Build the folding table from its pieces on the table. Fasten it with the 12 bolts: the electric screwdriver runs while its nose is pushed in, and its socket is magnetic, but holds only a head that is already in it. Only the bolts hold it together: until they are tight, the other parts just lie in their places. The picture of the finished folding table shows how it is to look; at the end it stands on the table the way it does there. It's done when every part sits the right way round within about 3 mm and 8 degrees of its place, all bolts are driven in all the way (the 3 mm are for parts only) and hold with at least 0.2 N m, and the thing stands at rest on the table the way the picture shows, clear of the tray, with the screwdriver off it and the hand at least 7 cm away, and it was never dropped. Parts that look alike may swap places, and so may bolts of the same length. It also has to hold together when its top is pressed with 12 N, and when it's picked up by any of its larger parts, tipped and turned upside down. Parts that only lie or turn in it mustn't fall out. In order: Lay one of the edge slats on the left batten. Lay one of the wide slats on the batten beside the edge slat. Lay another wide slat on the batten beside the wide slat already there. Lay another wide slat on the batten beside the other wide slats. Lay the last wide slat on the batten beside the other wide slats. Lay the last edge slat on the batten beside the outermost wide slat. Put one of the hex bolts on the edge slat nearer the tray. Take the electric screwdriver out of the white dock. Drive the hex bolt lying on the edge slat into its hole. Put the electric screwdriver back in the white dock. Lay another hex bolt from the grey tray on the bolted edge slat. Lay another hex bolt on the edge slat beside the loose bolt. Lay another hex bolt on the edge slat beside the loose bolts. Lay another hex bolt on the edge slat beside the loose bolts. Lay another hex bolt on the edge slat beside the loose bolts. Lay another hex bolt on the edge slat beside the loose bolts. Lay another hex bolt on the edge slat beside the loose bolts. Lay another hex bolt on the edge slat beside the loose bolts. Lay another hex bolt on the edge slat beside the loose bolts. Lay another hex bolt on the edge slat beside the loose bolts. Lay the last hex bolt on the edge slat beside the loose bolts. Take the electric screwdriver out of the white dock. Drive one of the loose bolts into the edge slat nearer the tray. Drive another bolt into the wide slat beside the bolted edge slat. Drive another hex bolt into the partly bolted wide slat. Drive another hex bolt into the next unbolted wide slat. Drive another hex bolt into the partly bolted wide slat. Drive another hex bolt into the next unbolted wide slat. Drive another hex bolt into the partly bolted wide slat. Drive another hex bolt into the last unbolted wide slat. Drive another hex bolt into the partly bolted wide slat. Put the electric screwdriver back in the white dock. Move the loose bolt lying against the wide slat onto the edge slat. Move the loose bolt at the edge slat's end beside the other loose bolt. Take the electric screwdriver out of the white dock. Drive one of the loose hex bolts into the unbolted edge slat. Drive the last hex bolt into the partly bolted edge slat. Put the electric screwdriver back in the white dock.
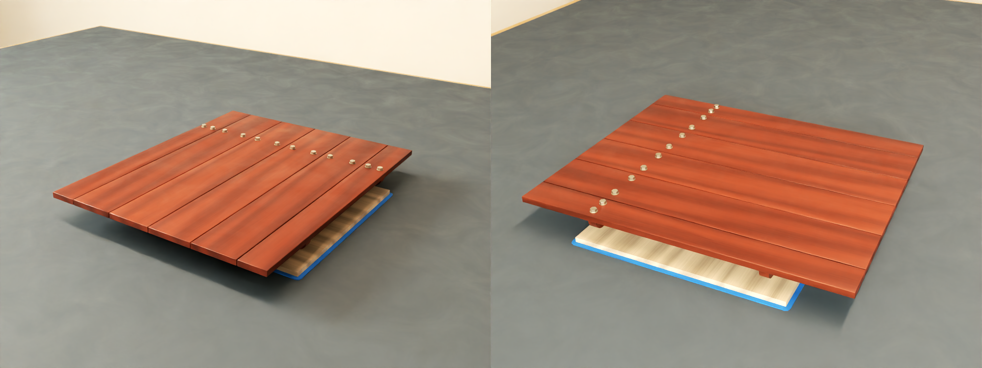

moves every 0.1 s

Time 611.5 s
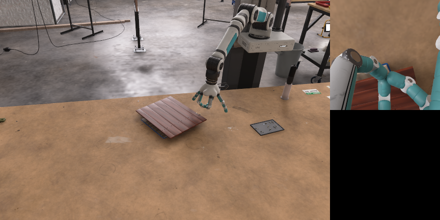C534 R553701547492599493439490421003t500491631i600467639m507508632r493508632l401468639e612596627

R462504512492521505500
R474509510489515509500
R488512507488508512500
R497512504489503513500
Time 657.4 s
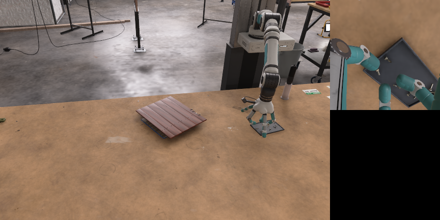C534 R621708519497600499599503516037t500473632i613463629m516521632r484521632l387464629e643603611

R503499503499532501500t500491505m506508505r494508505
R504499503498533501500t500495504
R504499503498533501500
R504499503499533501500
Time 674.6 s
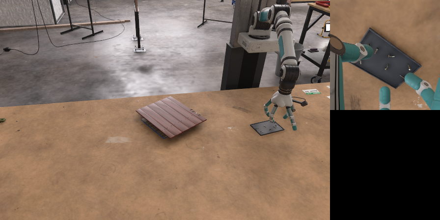C534 R642698519500600500400500493061t500461641i613463629m523531641r477531641l387464629e652593612

R495500503500476500500t500507492m495493491r505493491
R494500503500470500500t500506493m497496493r503496493
R493500504501467500500t500507496m496495496r504495496
R493499504501465500500t500507498m495494498r505494498
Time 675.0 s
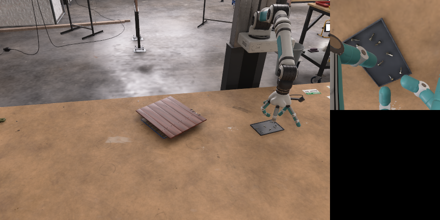C534 R640698521500600500413500451044t500470633i613463629m518524633r482524633l387464629e651593612

R493500504501464500500t500506500m494492500r506492500
R492500504500465500500t500505500m494491500r506491500
R492501504500465499500t500504500m497496500r504494500
R492500504501465499500t500504500m497496500r503496500
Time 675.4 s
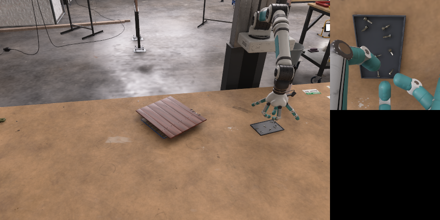C534 R636699522500600500450501414026t500477633i613463629m512516633r488516633l387464629e650592613

R493501504501465500500t500505500m497496500r503497500
R493501504501465500500t500505500r502498500
R492500504501465500500t500505500
R492500504500465500500t500502498i499500501m498498498r502497498l501500500
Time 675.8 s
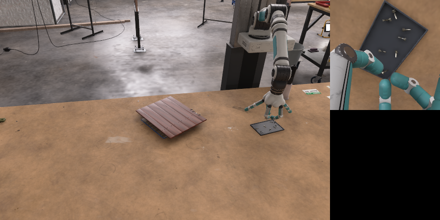C534 R633700523500600502499502400017t500483633i613463629m509513633r491513633l387464629e648593613

R492500505500465499500t500502500i501500500m500500499r500499500l500500499
R493504505501466499500l499500499
R494514505501471500500m501501501
R496523504500479500500
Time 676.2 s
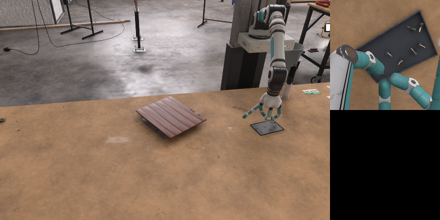C534 R630704525500600502543502410015t500484633i612464630m509513632r491512633l387464628e647593613

R498525503500489500500
R500519501
R501509501
hold
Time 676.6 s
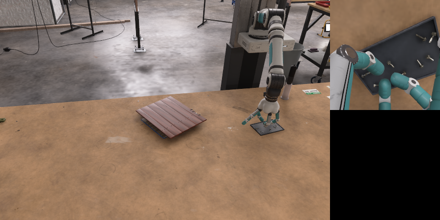C534 R630711525500600502549502413015t500484633i612464630m510513633r491512633l387464629e646598611

hold
hold
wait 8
R500501502500499500500
R502507502500496500500
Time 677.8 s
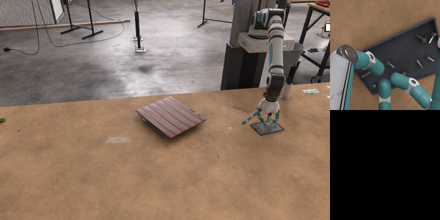C534 R630711525499600502550502413015t500484633i612464630m510513633r491512633l387464629e647598611

R504512503500493500500
R504512502500494500500
R502510502500496500500
R500509501
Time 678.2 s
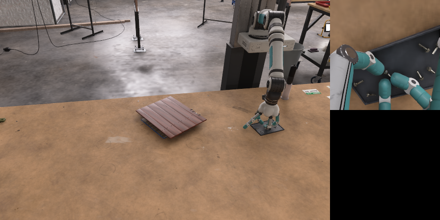C534 R631716526499600502556502417015t500484633i612464630m510513633r491512633l387464629e647601611

R500507502
R500504502
hold
R500500501r500501500
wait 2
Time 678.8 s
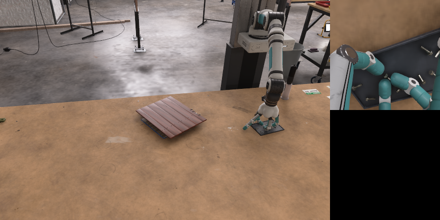C534 R632718526499600502556502417014t500485633i612464630m509512632r491512632l387464629e647602610

Rt500502500m498498501r501499501
Rt500502498i501500499m499499499r501499499l501500501
Rt500504497i499500501m498497498r502497498l505501504
Rt500505497i495501504m497496497r503496497l506502505
Ri493502506l506502505
Ri493502505m499498499l506502505
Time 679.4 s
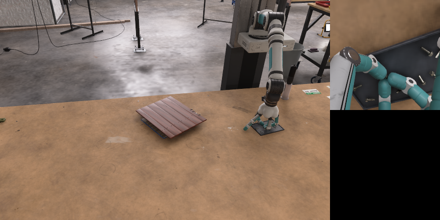C534 R631718526499600502556502417006t500490629i607465634m507509630r493509630l392465633e647602610

Rt500500501i495502504m499500500r501500500l506502505
Rl506502504
Ri497501502r501500500l506502504
Ri498501501
